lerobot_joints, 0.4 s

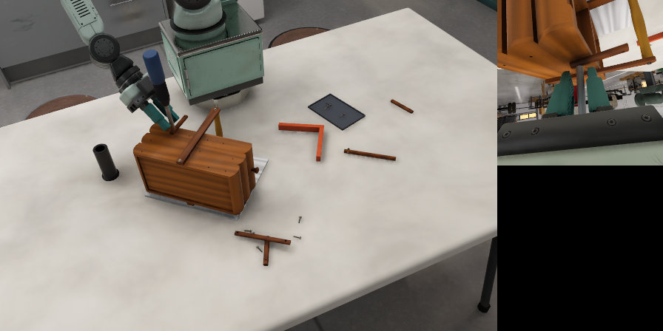R joints 106 55 56 136 15 13 -112, 305 -221 188, 61 41 -68, -56 83 0, 22. Camera 1240 -337 920, -67 22 -70, 39 92 -8
{"j1.pos": 106.3, "j2.pos": 55.2, "j3.pos": 56.5, "j4.pos": 135.6, "j5.pos": 15.1, "j6.pos": 13.4, "j7.pos": -111.7, "grip.pos": 24}

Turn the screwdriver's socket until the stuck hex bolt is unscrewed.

{"j1.pos": 106.3, "j2.pos": 55.2, "j3.pos": 56.5, "j4.pos": 135.6, "j5.pos": 15.0, "j6.pos": 13.4, "j7.pos": -111.8, "grip.pos": 0}
